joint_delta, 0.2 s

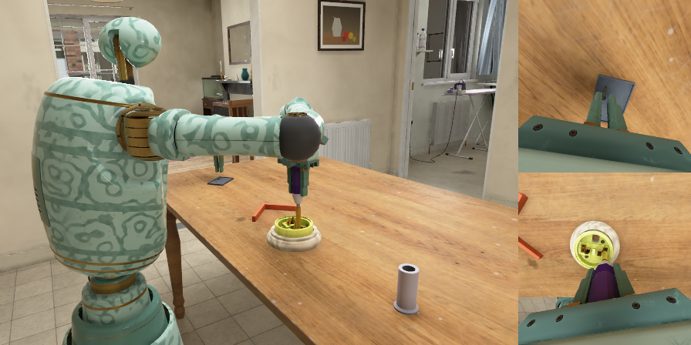R joints 101 52 -88 112 -126 112 11, 479 -236 163, 0 0 -100, 21 -98 0, 32. L joints 81 54 -72 53 110 -100 66, 574 516 50, 0 0 -100, 61 -79 0, 11. Torso joints 247. Base. Camera -106 -1048 486, 48 84 -26, 86 -50 -4

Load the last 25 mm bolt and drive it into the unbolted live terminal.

R507500499501501507493490 L500501500502500500500500 B500500500
